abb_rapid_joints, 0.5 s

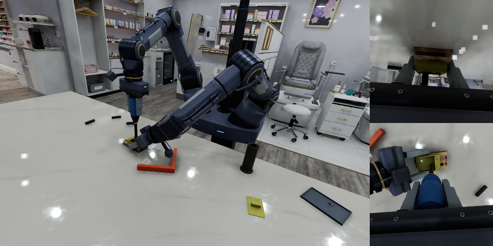R joints -16 32 -12 84 -15 67 15, 516 -197 922, 0 0 -100, -6 -100 0, 37. L joints -17 70 6 73 43 38 71, 526 -181 778, -5 -77 -63, 100 -6 0, 51. Torso joints 431. Base. Camera 979 290 1192, -79 -44 -43, -52 85 8
T_ROB_R: MoveAbsJ [-15.9,32.0,-12.3,84.0,-14.5,67.1,14.8], vmax, fine, tool0;
T_ROB_R: g_MoveTo 37.3;
T_ROB_L: MoveAbsJ [-17.1,69.7,5.6,73.1,42.7,37.8,70.9], vmax, fine, tool0;
T_ROB_L: g_MoveTo 50.5;
Set_torso [430.5];
Set_base [0.0,0.0,0.0];

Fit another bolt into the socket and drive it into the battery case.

T_ROB_R: MoveAbsJ [-15.7,32.4,-12.3,84.5,-14.6,66.2,14.9], vmax, fine, tool0;
T_ROB_R: g_MoveTo 0.0;
T_ROB_L: MoveAbsJ [-17.2,69.6,5.6,73.2,42.7,37.7,70.8], vmax, fine, tool0;
T_ROB_L: g_MoveTo 40.7;
Set_base [0.0,-0.1,0.0];
